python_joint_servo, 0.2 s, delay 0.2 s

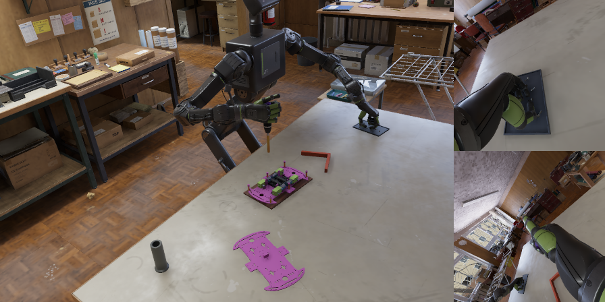R joints -29 58 47 107 139 -49 27, 398 -392 1115, 25 97 2, 97 -25 -1, 0, tips 66 95 80, 22 51 80, 5 48 79, -12 47 78, -30 52 79. L joints 43 44 -62 95 30 -55 65, 544 190 758, 4 -21 -98, -99 -12 -1, 4, tips 18 -34 106, 18 -61 107, 7 -43 74, -10 -40 66, -21 -39 60. Torso joints 392. Base. Camera 1186 -1561 1759, -58 63 -52, 77 64 -9
right.servo_j([-0.514, 1.010, 0.829, 1.866, 2.423, -0.861, 0.467])
right.gripper.move(0.000)
right.move_thumb(0.066, 0.095, 0.080)
right.move_index(0.022, 0.051, 0.080)
right.move_middle(0.005, 0.048, 0.079)
right.move_ring(-0.012, 0.047, 0.078)
right.move_little(-0.030, 0.052, 0.079)
left.servo_j([0.748, 0.760, -1.087, 1.656, 0.522, -0.956, 1.140])
left.gripper.move(0.004)
left.move_thumb(0.018, -0.034, 0.106)
left.move_index(0.018, -0.061, 0.107)
left.move_middle(0.007, -0.043, 0.074)
left.move_ring(-0.010, -0.040, 0.066)
left.move_little(-0.021, -0.039, 0.060)
torso.move(0.392)
base.move(0.000, 0.000, 0.000)

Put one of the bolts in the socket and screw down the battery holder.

right.servo_j([-0.517, 1.014, 0.832, 1.867, 2.420, -0.861, 0.469])
right.move_thumb(0.064, 0.095, 0.080)
right.move_index(0.022, 0.050, 0.077)
right.move_middle(0.005, 0.048, 0.076)
right.move_ring(-0.012, 0.047, 0.076)
left.servo_j([0.743, 0.759, -1.090, 1.649, 0.519, -0.950, 1.139])
left.gripper.move(0.000)
left.move_thumb(0.018, -0.040, 0.103)
left.move_index(0.019, -0.054, 0.105)
left.move_middle(0.007, -0.043, 0.071)
left.move_ring(-0.010, -0.040, 0.063)
left.move_little(-0.021, -0.039, 0.058)
